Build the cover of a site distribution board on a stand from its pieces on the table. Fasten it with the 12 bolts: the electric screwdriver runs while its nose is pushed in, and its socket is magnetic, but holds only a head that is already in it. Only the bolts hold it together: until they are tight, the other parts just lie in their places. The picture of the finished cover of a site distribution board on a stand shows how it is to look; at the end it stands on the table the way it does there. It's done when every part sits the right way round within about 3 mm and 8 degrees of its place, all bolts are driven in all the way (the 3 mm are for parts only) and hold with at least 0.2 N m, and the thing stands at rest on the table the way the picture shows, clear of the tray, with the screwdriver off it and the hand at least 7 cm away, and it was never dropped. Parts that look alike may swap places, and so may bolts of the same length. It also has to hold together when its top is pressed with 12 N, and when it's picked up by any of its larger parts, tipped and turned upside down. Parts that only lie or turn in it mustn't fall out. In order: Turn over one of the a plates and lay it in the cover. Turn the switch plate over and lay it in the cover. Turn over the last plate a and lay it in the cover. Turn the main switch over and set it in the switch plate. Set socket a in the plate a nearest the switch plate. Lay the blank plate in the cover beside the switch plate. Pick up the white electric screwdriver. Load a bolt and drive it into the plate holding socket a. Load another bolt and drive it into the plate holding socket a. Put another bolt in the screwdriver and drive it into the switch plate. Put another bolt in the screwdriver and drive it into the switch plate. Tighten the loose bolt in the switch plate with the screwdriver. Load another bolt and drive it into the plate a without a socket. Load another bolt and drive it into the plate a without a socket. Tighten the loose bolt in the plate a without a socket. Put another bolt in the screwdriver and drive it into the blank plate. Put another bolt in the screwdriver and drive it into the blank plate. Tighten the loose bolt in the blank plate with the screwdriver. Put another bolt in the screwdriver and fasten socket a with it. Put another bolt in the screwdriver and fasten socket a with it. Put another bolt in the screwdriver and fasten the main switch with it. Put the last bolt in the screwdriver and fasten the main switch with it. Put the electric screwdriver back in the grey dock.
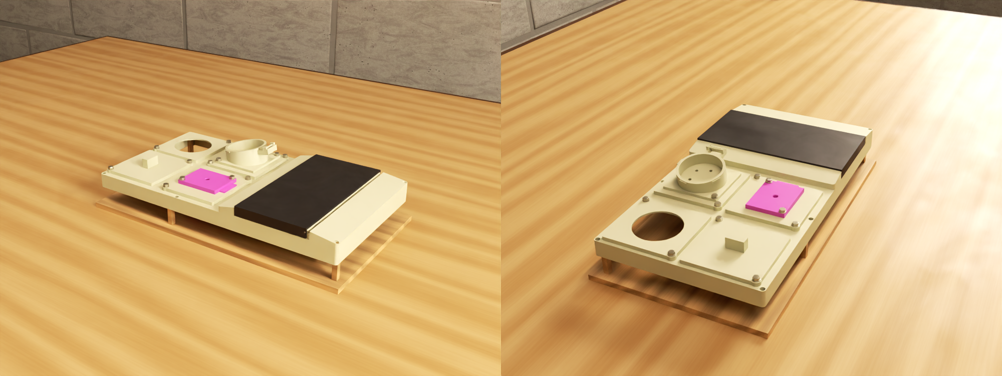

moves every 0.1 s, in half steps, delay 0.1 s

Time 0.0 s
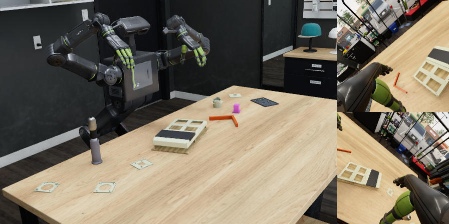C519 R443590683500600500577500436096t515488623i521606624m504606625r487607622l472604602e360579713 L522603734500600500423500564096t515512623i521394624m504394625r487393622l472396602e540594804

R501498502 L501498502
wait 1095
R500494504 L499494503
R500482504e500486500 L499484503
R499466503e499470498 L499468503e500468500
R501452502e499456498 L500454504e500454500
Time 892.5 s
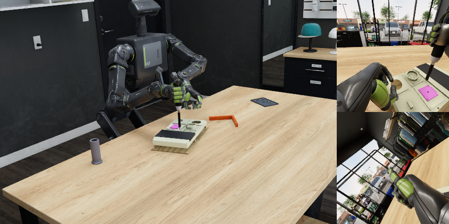C519 R518622678596493472472495404000t566595580i522537574m505532569r489531568l472542573e419656750 L519659715481576438414517548002t517465606i518440608m507457574r490460566l479461559e537624829

hold
hold
hold
hold
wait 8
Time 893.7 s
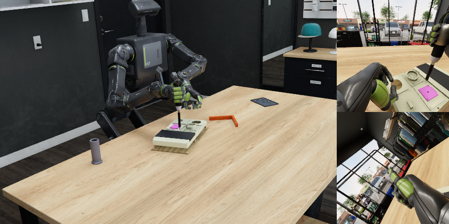C519 R518622678596493472472495404000t566595580i522537574m505532569r489531568l472542573e419656750 L519659715481576438414517548002t517465606i518440608m507457574r490460566l479461559e537624829

hold
hold
hold
hold
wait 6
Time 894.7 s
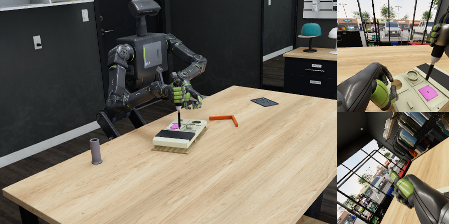C519 R518622678596493472472495404000t566595580i522537574m505532569r489531568l472542573e419656750 L519659715481576438414517548002t517465606i518440608m507457574r490460566l479461559e537624829

hold
hold
hold
hold
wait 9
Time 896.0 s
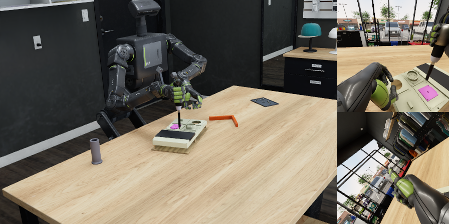C519 R518622678596493472472495404000t566595580i522537574m505532569r489531568l472542573e419656750 L519659715481576438414517548002t517465606i518440608m507457574r490460566l479461559e537624829

hold
hold
hold
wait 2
R498496504
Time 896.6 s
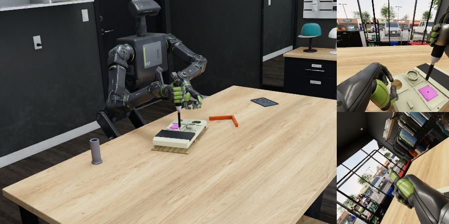C519 R518622678596493472472495404000t566595580i522537574m505532569r489531568l472542573e419656750 L519659715481576438414517548002t517465606i518440608m507457574r490460566l479461559e537624829

hold
R498498504
hold
R499498506
